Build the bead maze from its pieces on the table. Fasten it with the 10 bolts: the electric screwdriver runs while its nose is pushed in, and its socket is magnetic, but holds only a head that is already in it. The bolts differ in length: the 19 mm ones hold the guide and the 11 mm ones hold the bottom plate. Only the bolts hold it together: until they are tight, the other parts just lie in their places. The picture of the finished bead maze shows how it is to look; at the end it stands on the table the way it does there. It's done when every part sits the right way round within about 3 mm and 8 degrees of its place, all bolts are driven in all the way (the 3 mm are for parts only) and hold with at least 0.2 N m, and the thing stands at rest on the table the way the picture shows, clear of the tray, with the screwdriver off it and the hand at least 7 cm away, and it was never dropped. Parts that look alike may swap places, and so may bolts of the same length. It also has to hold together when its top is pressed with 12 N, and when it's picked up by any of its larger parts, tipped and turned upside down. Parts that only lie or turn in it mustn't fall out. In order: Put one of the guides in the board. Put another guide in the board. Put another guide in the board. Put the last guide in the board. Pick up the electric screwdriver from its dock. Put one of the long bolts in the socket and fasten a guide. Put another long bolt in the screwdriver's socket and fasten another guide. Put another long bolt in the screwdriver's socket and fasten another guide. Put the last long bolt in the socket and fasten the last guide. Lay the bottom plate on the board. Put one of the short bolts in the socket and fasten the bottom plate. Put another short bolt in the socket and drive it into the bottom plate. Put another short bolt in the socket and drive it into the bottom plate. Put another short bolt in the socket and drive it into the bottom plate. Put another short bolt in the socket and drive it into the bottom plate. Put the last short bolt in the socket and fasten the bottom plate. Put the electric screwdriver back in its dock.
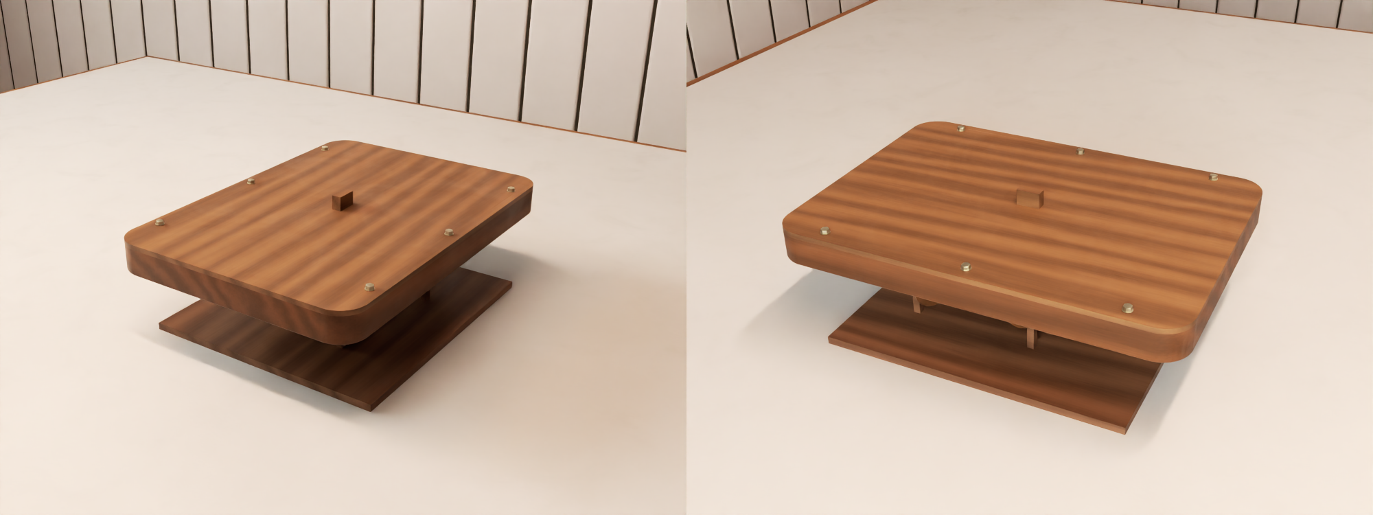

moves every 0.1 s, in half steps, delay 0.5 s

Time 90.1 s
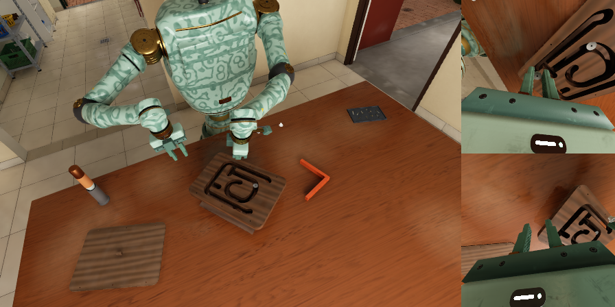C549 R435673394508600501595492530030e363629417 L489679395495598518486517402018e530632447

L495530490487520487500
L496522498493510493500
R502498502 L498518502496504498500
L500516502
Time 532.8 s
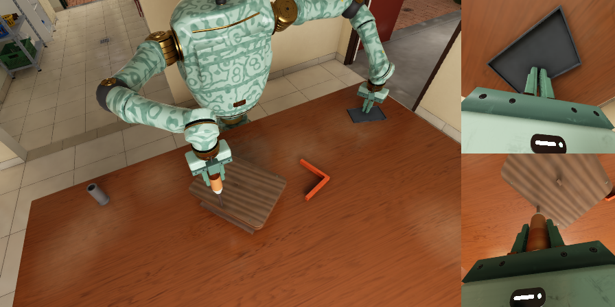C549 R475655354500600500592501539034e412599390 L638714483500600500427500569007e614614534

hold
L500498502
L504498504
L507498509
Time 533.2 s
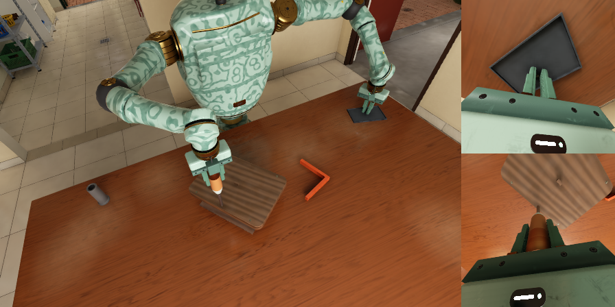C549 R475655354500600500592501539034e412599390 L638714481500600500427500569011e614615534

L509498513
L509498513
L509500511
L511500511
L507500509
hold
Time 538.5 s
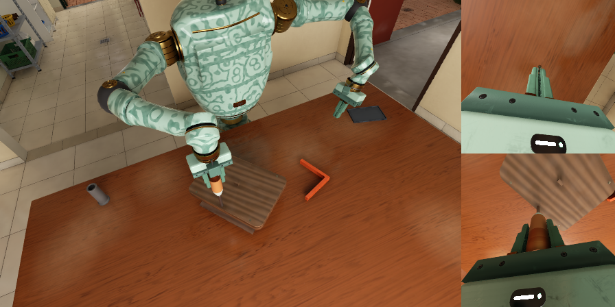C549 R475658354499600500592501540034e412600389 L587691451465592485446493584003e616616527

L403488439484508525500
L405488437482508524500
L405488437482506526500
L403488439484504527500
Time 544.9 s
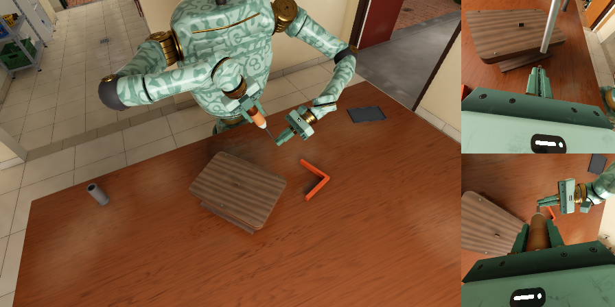C549 R509640405539591516584458535034e415596389 L525681411420550467462501592003e604646493

L496492500
L494494499
hold
L498496498
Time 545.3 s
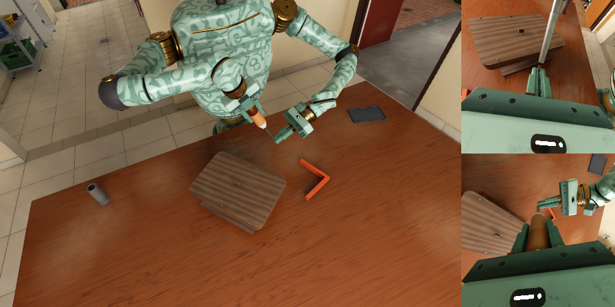C549 R509640405539591516584458535034e415596389 L523677410420550467462501592003e604644491

L500496498
L502496500
L500496504
L497498506
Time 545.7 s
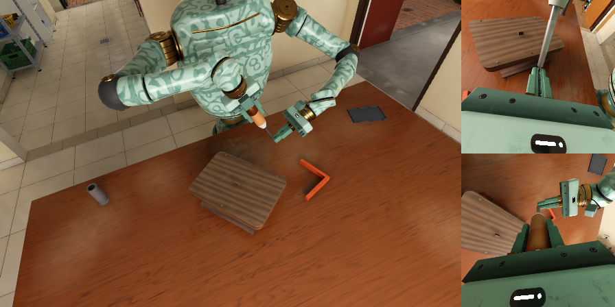C549 R508640405539591515584458535034e415596389 L522675410420550467462501592003e604644490

hold
L498496502
L496492500
L494486497
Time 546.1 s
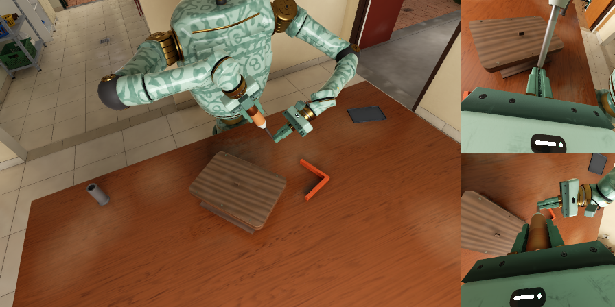C549 R508640405539591515584458535034e414596389 L523675410420550467462501592003e604643490

L494484497
L494486499
hold
L496492500
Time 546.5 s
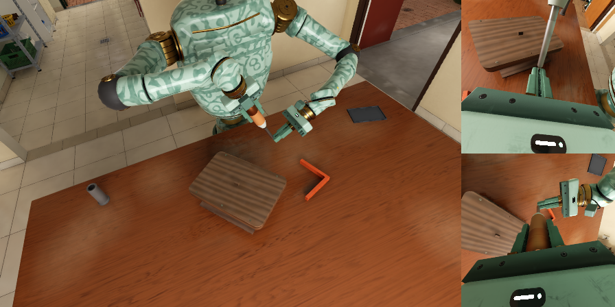C549 R508640405539591516584458535034e415596389 L522675410420550467462501592003e604643490

hold
hold
hold
L500496502
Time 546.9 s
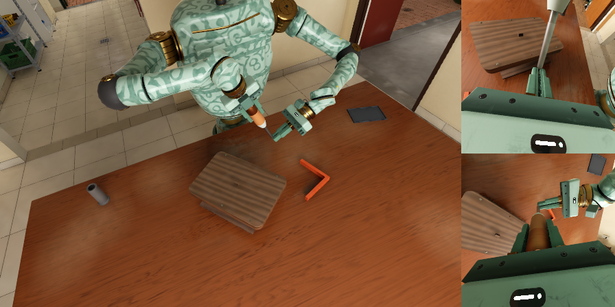C549 R508640405539591516584458535034e414596389 L522674410420550467462501592003e604643489

L502500502
L502502502
L502502500
hold
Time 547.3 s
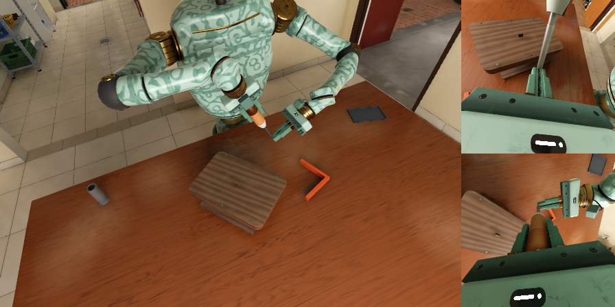C549 R508640405539591516584458536034e414596389 L522674410420550467462501592003e604643489

hold
hold
hold
hold
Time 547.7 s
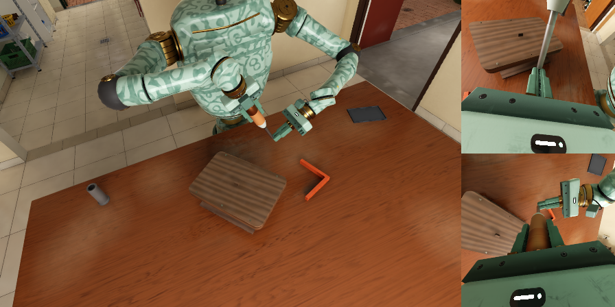C549 R508640405539591516584458535034e414596389 L522674410420550467462501592002e604643490

L498500502500500500508
hold
L500500502
L508494505
L517488510
R496496498495496506500 L523484512
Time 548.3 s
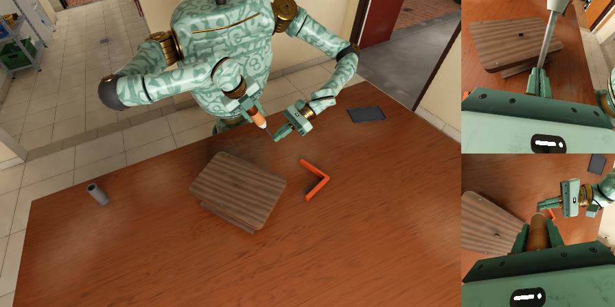C549 R508640405539591515584458535034e415596389 L522674410420550467462501592010e604643490

R490496495493490513500 L521484512
R485492489486484525500 L515488507
R481490484481480532500
R478490480478476538500
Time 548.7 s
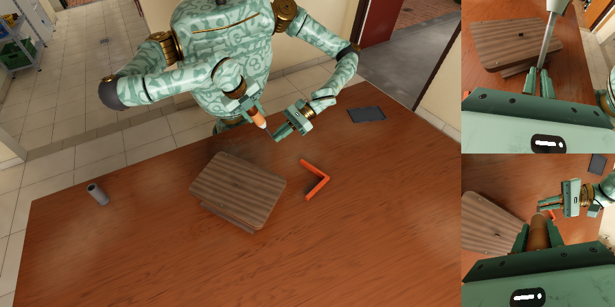C549 R508640405539591516584458535034e415596389 L524673411420550466462501592010e605642491

R476494478476474540500
R478508476481482530500
R480524474491492515500
R484528478
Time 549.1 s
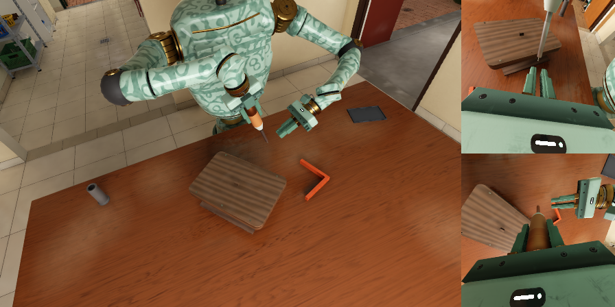C549 R506640402522597510585476547034e421590390 L527671412420550467462501592010e607640494

R489520487500498500500e495524493
R496512498 Le502496500
R500510500
hold
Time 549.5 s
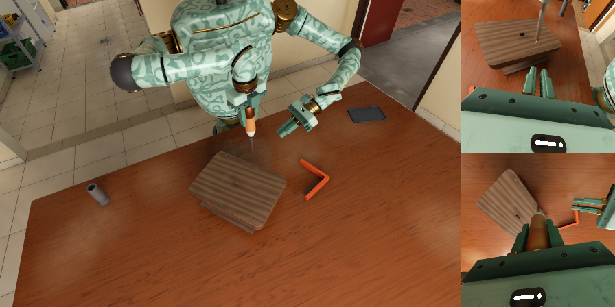C549 R501642397501600500580500559034e428584391 L527671412420550467462501592010e607640494

hold
hold
hold
hold
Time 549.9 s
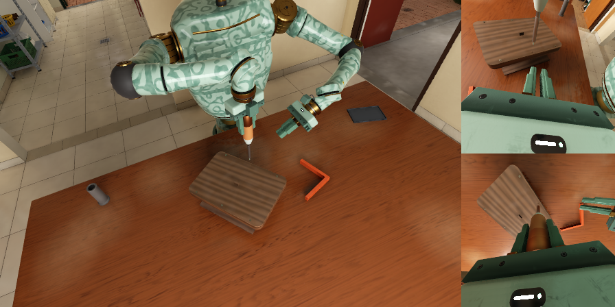C549 R500646395501600499580500560034e427588390 L527671412420550466462501592010e607640493

hold
R500498502
hold
hold
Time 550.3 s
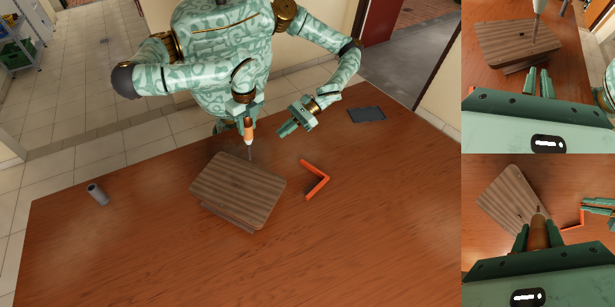C549 R500646396501600500580500560034e427588390 L527671412420550467462501592010e607640493

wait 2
R500500500
R498510500
R498520502
R498524502
R498520502
R498514502
R500510502
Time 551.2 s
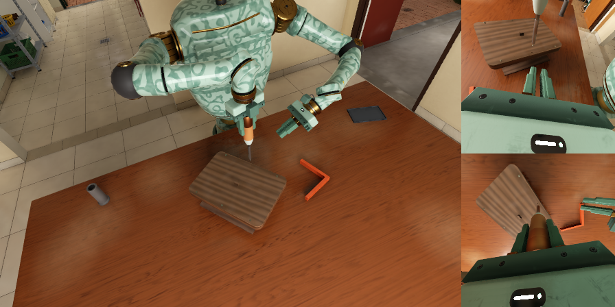C549 R500648395501600500580500560034e427589389 L527671412420550467462501592010e607640493

R500506502
R500504502
R498502502
R498502502
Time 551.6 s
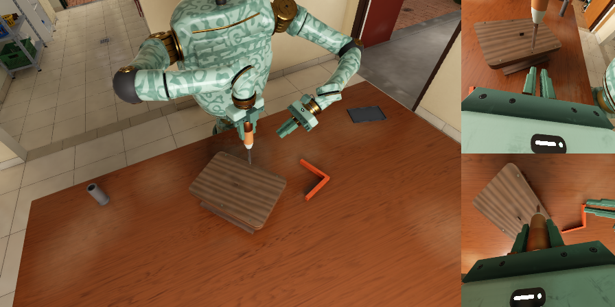C549 R500652396501600500580500560034e427591389 L527671412420550467462501592010e607640493

R498502502
hold
R500500500500500502500
R500500500
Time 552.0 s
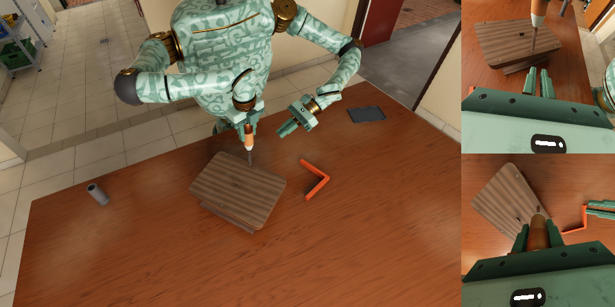C549 R500654396501600500580500560034e427593389 L527671412420550467462501592010e607640493

R500500500
hold
hold
hold
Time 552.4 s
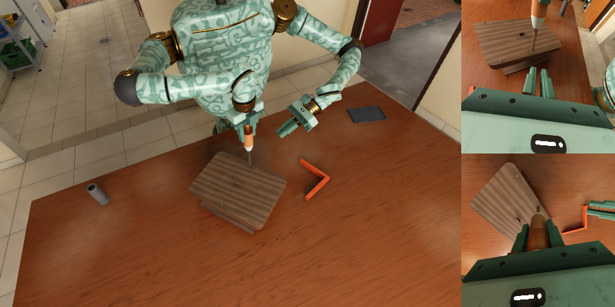C549 R500655396500600500580500560034e427593389 L527671412420550467462501592010e607640493

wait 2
R498500502
R498504502
R498508500
R500508500
R500510500
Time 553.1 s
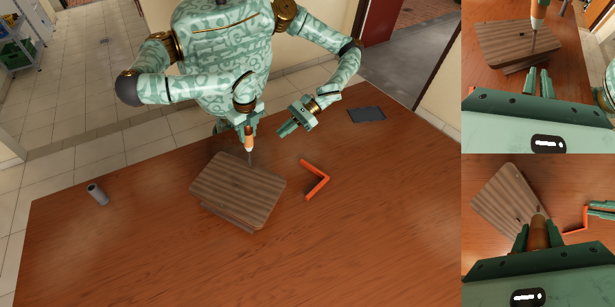C549 R500655396500600500580500560034e428593389 L527671412420550467462501592010e607640493

hold
R498504502
hold
hold
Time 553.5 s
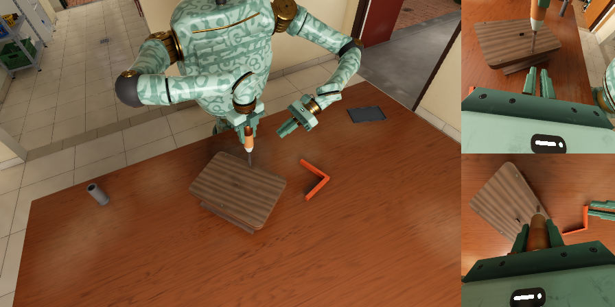C549 R500656396500600500580500560034e428594388 L527671412420550467462501592010e607640493

hold
hold
R498506500e502492500
hold
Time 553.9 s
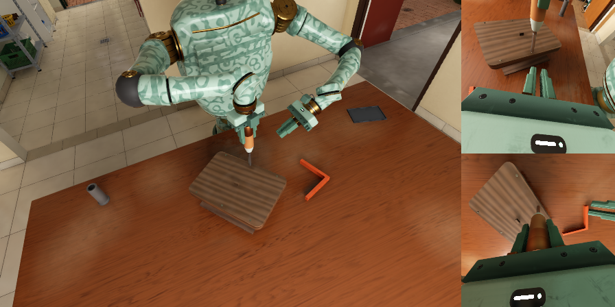C549 R500657396500600499580500560034e428594388 L527671412420550467462501592010e607640493

hold
hold
R498506502
hold
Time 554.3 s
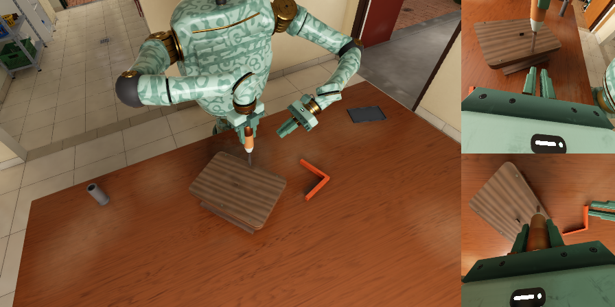C549 R500657396500600500580500560034e428594388 L527671412420550467462501592010e607640493

R500508500
hold
hold
hold
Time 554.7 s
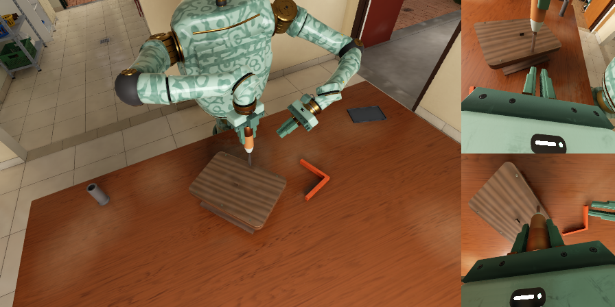C549 R500657396500600500580500560034e428593389 L527671412420550467462501592010e607640493

R498506500
hold
hold
hold
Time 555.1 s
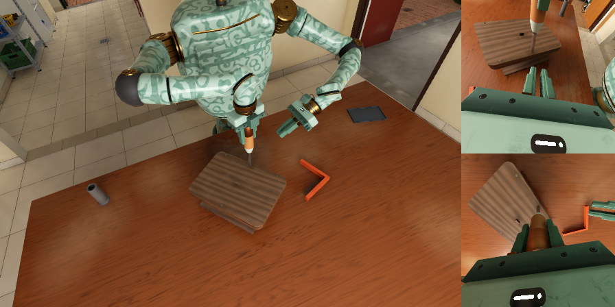C549 R500657396500600500580500560034e428593389 L527671412420550467462501592010e607640493

R498508502
hold
R498506500
hold
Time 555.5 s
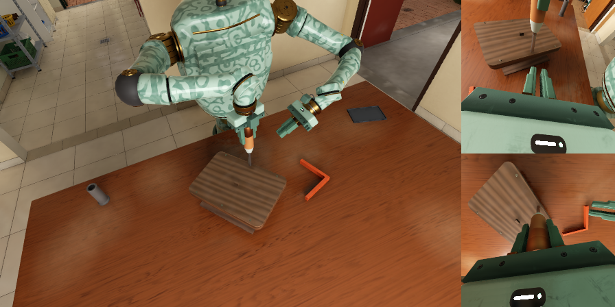C549 R500657396500600500580500560034e428593388 L527671412420550467462501592010e607641493

hold
hold
R498508500
hold
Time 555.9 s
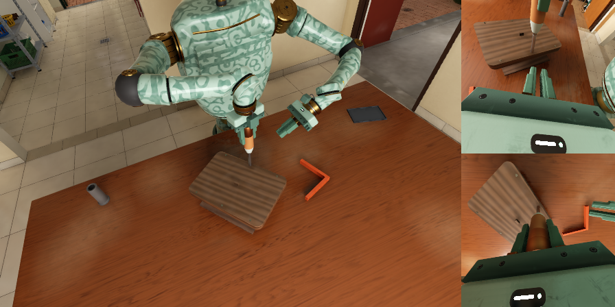C549 R500658396500600499580500560034e428594388 L527671412420550467462501592010e607641493

hold
hold
hold
hold
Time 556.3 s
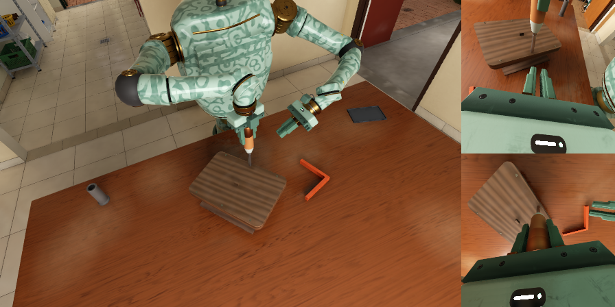C549 R500658396500600500580500560034e428594388 L527671412420550467462501592010e607641493

hold
hold
Re507460509
hold
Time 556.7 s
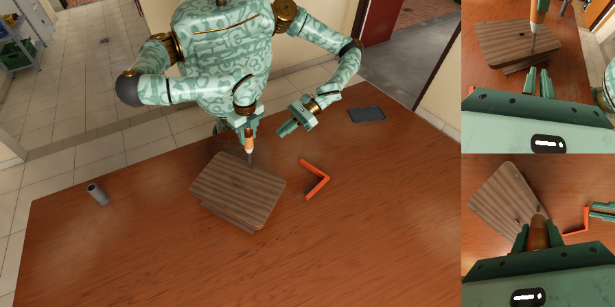C549 R500658396500600500579500561034e428594388 L527671412420550467462501592010e607640493

hold
R500510502
R500508500
hold
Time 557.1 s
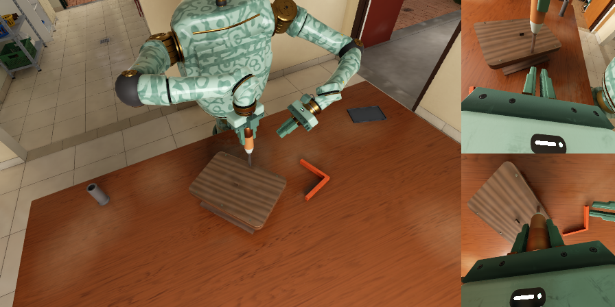C549 R500658396500600500580500560034e428594388 L527671412420550467462501592010e607641493

hold
hold
hold
hold
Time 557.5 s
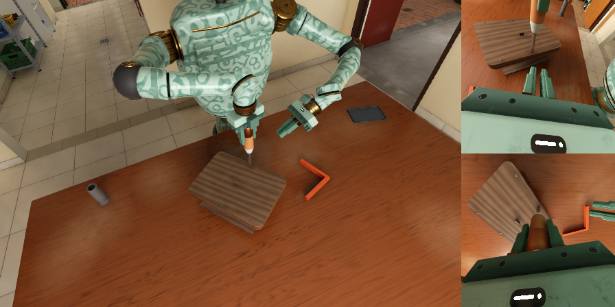C549 R500658396500600500580500560034e428589390 L527671412420550467462501592010e607640494

hold
hold
hold
hold
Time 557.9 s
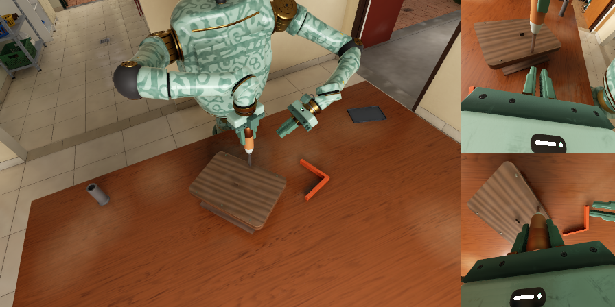C549 R500658396500600500580500560034e429589390 L527671412420550467462501592010e607640494

hold
hold
hold
hold
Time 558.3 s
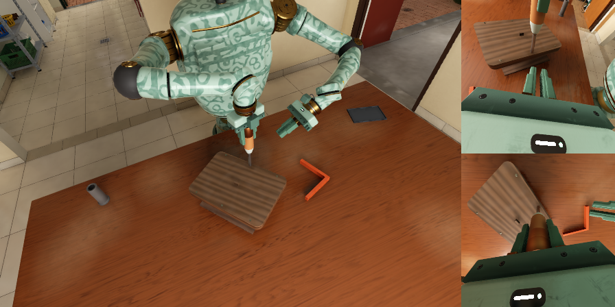C549 R500658396500600500580500560034e429589390 L527671412420550467462501592010e607640494

hold
hold
hold
hold
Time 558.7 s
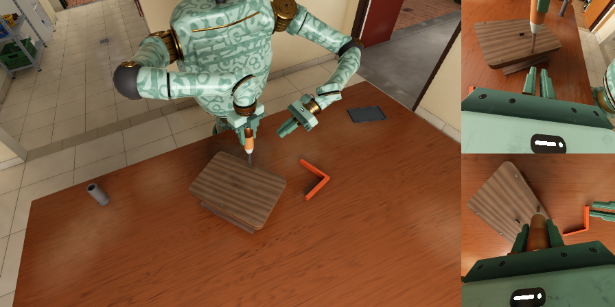C549 R500658396500600500580500560034e429589390 L527671412420550467462501592010e607640494

hold
hold
hold
hold
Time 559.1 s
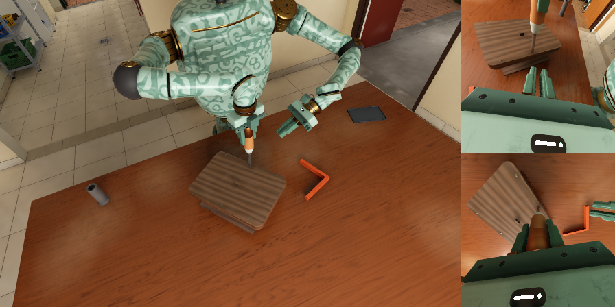C549 R500658396500600500580500560034e429589390 L527671412420550467462501592010e607640494

hold
hold
hold
hold
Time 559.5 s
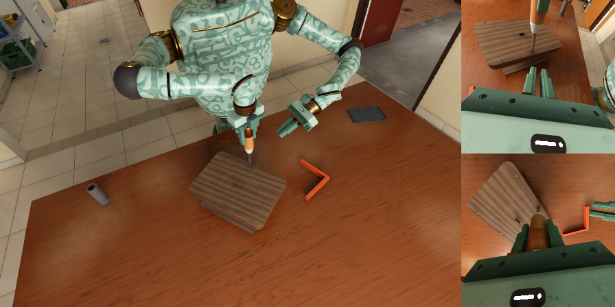C549 R500658396500600500580500560034e429589390 L527671412420550467462501592010e607640494

hold
hold
hold
hold
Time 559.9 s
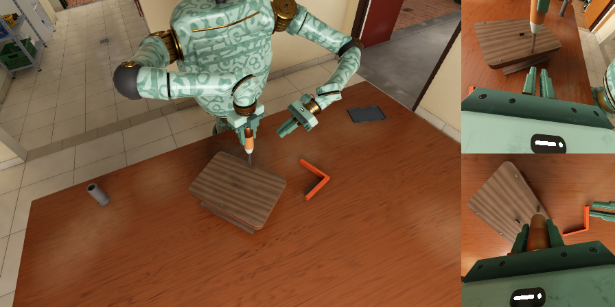C549 R500658396500600500580500560034e429589390 L527671412420550467462501592010e607640494

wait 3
R498506500 L502500502500500498510
R498496500 L513500507499504490500
R498484500 L527500514498508480500
R498472500 L544502522497512466500
R496456502 L557506531494520453500
R476446500498504500500 L573504541489532443500
